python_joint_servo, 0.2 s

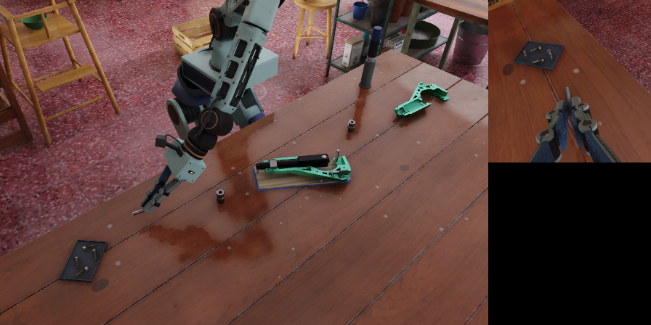R joints 16 49 -37 106 -49 19 113, 327 -521 60, -18 -68 -71, -97 26 0, 8. Torso joints 280. Base. Camera 1043 -822 880, -56 49 -68, 66 75 0
arm.servo_j([0.271, 0.853, -0.638, 1.850, -0.847, 0.327, 1.968])
arm.gripper.move(0.008)
torso.move(0.280)
base.move(0.000, 0.000, 0.000)

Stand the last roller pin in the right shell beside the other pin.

arm.servo_j([0.269, 0.853, -0.640, 1.851, -0.847, 0.327, 1.970])
arm.gripper.move(0.000)
base.move(0.000, 0.011, 0.000)
